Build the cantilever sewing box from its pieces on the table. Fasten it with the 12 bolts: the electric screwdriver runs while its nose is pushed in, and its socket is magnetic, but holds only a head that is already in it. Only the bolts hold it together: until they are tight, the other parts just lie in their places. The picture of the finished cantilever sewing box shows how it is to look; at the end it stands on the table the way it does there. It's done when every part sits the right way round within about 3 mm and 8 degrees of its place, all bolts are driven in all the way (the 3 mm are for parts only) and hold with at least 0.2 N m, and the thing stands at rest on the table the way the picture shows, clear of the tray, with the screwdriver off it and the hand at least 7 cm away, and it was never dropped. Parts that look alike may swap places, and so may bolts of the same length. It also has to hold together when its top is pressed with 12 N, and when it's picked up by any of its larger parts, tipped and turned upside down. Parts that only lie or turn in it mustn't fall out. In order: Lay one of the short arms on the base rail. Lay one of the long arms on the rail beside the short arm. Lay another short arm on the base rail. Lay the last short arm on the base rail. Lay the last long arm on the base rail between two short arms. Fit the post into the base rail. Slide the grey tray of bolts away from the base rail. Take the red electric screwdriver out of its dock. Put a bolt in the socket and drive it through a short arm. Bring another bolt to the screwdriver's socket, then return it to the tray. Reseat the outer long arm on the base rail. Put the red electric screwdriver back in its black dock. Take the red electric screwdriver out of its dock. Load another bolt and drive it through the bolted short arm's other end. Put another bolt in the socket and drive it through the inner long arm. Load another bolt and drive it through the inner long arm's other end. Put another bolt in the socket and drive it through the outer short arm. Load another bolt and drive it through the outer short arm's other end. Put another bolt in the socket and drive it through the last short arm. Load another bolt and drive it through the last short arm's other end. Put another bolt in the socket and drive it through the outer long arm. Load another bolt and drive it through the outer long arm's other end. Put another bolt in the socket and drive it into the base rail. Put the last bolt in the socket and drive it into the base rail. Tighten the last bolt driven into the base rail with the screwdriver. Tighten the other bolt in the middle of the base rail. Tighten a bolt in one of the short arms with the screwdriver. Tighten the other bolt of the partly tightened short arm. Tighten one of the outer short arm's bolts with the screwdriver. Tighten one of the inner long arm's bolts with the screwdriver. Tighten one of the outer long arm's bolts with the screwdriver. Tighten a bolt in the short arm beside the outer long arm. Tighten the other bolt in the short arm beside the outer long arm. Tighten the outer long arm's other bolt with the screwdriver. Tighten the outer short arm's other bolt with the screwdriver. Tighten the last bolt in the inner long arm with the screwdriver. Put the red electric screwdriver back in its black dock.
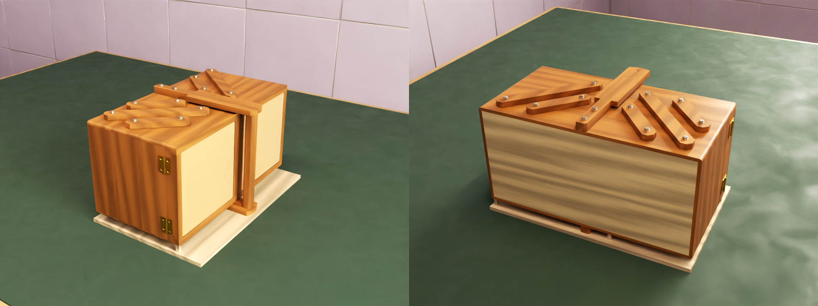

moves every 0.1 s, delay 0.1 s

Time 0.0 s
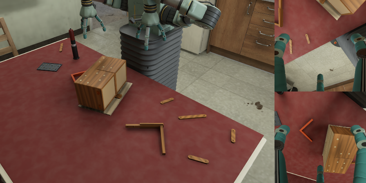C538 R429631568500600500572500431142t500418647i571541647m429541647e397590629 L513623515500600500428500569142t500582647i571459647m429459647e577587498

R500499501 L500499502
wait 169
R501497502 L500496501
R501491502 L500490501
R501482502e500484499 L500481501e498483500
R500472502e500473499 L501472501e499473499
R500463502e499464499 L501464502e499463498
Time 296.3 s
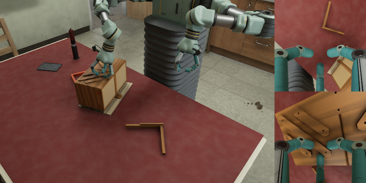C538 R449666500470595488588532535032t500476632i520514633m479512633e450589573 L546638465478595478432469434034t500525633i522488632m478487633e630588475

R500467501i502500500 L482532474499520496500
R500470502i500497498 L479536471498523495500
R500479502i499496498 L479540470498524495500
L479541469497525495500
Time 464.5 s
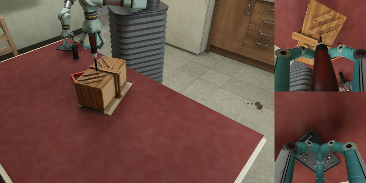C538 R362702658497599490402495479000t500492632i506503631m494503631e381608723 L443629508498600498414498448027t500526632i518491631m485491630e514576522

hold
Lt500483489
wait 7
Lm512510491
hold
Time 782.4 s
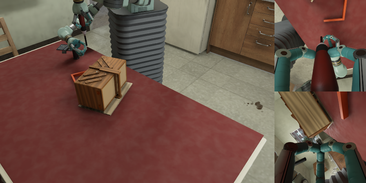C538 R408677587568527431552549570000t500493632i507504633m493504633e402649688 L418628581501599514436511424027t500526632i517491631m483492631e471575532

L552474459510510506500e576503479
L553474458506509505500
L554475458502507505500
L555476459499506505500
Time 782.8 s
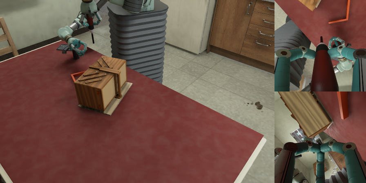C538 R408678587568527431552549570000t500493632i507504633m493504633e402649689 L433621568497597525428515433027t500526632i517491631m483492631e494577524

L556477460496506504500
L557479461494506503500
Rm504496496 L558483462491507501500
L559488464488507500500
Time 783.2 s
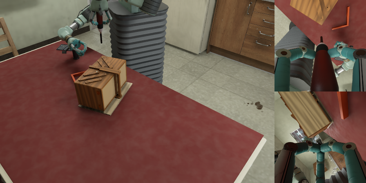C538 R408677587568527431552549570000t500493632i507504633m493504633e402649689 L449615555494597522423509437027t500526632i517491631m483492631e514579522

L558496465485508498500
L555504467484509496500
L547519471485509495500
L538532477487508495500
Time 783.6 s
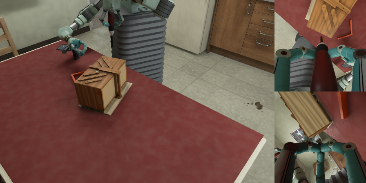C538 R408677587568527431552549570000t500493632i507505633m493505633e402649688 L466614544496600509418502443026t500526632i517491631m483492631e529583523

Ri497498498 L526539485490505496500
L516537492493503497500
L508529498
L504520501
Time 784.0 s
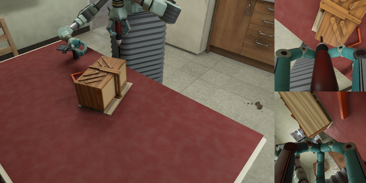C538 R408678587568527431552549570000t500493632i507504633m493505633e402649688 L474626538500600499415499448026t500526632i517491631m483492631e538591525

L502511502
L501505502
Lm515511487
hold
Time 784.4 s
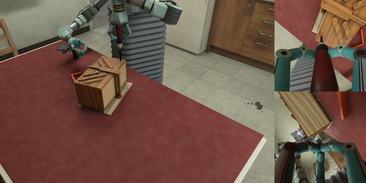C538 R408677587568527431552549570000t500493632i507504633m493505633e402649688 L474630538500600498415499448026t500526632i517491631m483492631e540592526

Li484512486
Rm505496496
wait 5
L500498502
L500499503
L500500503
L500500503t500484490
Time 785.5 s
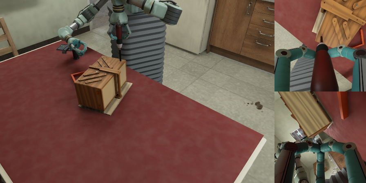C538 R408678587568527431552549570000t500493632i507504633m493505633e402649688 L474631538500600498415499448026t500526632i517491631m483492631e540592526

L500501502
L501501502
L501502502
L501502502
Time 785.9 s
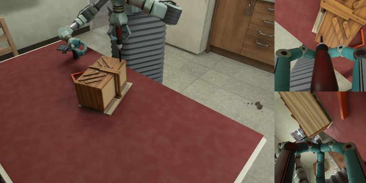C538 R408678587568527431552549570000t500493632i507504633m493505633e402649688 L474632538500600498415499448026t500526632i517491631m483492631e540593526

L501502502i484513485
L501497502
L501497501i484513486
hold
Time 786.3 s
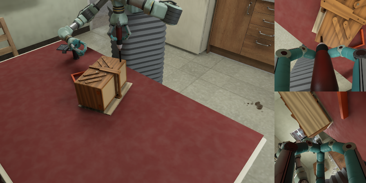C538 R408677587568527431552549570000t500493632i507504633m493505633e402649688 L474632539500600498415499448026t500526632i517491631m483492631e540593526

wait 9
L500498501t500488494i489509491m511508492
Lt500496498i496503498m503503498
Lt500501500i501500500m499500500
L501499502t500502500i501499500m499499500
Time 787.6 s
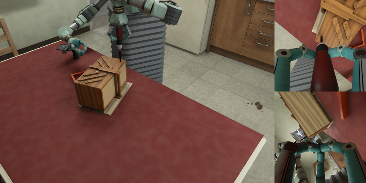C538 R408677587568527431552549570000t500493632i507504633m493505633e402649688 L474632538500600498415499448027t500526632i517491631m483492631e540593526

L501499502t500500499
L500499501500501500500t500500501i494502498m506502498
L499499500501501500500t500494498i487507493m513506493
L498498500502501500500t500488494i481510487m518510487
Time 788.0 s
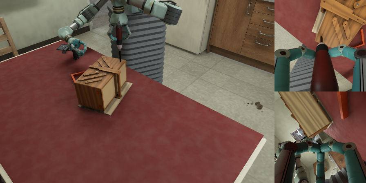C538 R408677587568527431552549570000t500493632i507504633m493505633e402649688 L474632538500600498414499448028t500528632i517491631m483491631e540593526

L497499500i483509488m517509488
Lt500489494i485508489m515508489
Lt500490495i486508491m514507491
L500499501t500491496i487507492m513506492
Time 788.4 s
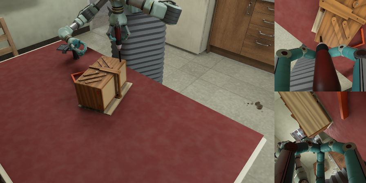C538 R408677587568527431552549570000t500493632i507504633m493505633e402649688 L473632538500600500414500449027t500528633i516491631m484492631e539592525

Li488507492m512506492
Lt500492496m512506493
Li489507493m511506493
Rm506497496
L501499501500500501500
Lt500493496
Li490506494m510506494
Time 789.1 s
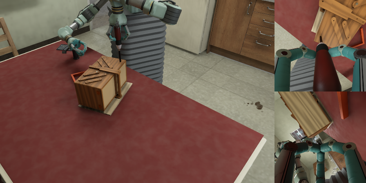C538 R408677587568527431552549570000t500493632i507504633m494505633e402649688 L473632538500600500414500449027t500528633i516492631m484492631e539592525

hold
L500500501
L500501501
hold
L501502501
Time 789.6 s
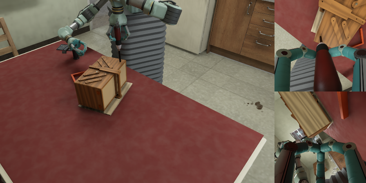C538 R408677587568527431552549570000t500493632i507504633m494505633e402649688 L473632538500600500414500449027t500529633i516492631m484493631e540592526

hold
L501499501i491506495
Lm509505495
hold
Rm505496496
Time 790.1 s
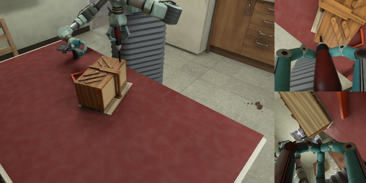C538 R408677587568527431552549570000t500493632i507504633m494505633e402649688 L473632538500600500414500449027t500529633i516492631m484493631e540593526

hold
L501499502
Ri496499498
Lm509505495
Li492507495
hold
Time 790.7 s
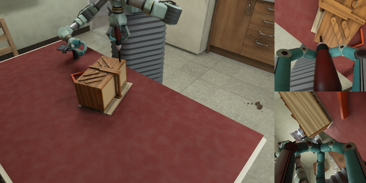C538 R408677587568527431552549570000t500493632i507504633m494505633e402649688 L473632538500600500414500449027t500529633i516492631m484493631e540593526

hold
Lm508505495
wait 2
Li492506496
hold
L501500501i493506496m507506496
L501501501
L501502501t500489494i490508493m510508493
Lt500486492i486510490m514509489
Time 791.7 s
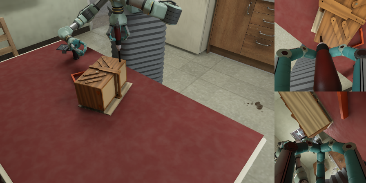C538 R408677587568527431552549570000t500493632i507504633m494505633e402649688 L473632538500600500414500449027t500529633i517492631m484493631e540593526

hold
hold
L501501502t500484491i483512488m517511487
Lt500483490i483512487m517511486
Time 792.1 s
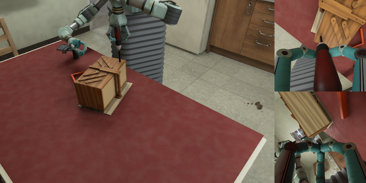C538 R408677587568527431552549570000t500493632i507504633m494505633e402649688 L473632538499600500414499449027t500529633i516492631m484493631e540593526

L501501502
hold
hold
hold
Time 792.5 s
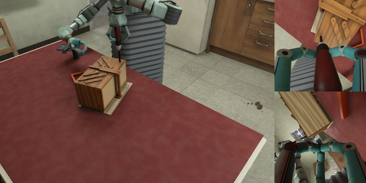C538 R408677587568527431552549570000t500493632i507504633m494505633e402649688 L473633538499600500414499449027t500529633i516492631m484494631e540593526

hold
hold
L501500502
L501496502
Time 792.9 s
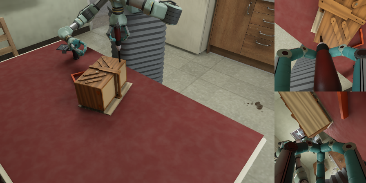C538 R408677587568527431552549570000t500493632i507504633m494505633e402649688 L473633538499600499414499449027t500529633i516492631m484494631e540593526

L501491502
L500483502t500483489
L500477501
L500471501i484513486
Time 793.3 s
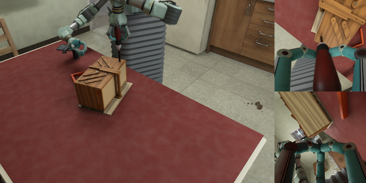C538 R408678587568527431552549570000t500493632i507504633m494505633e402649688 L473631538500600500414500449027t500529633i516492632m484494631e540592525

L501473502
L501480502
Rm506496495
Lm516511487
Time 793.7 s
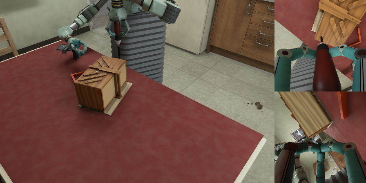C538 R408677587568527431552549570000t500493632i507504633m494505633e402649688 L473624538500600500414500449027t500529633i516493632m484493631e538590525

Lt500482489
Ri497498498
hold
hold
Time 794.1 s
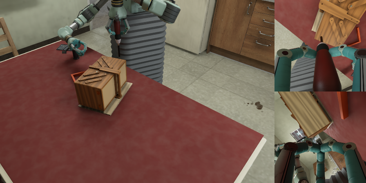C538 R408678587568527431552549570000t500493632i507504633m494505633e402649688 L473623538500600500414500449027t500529633i516493632m484494631e537590525

hold
hold
Lt500482488
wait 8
Li484513487
hold
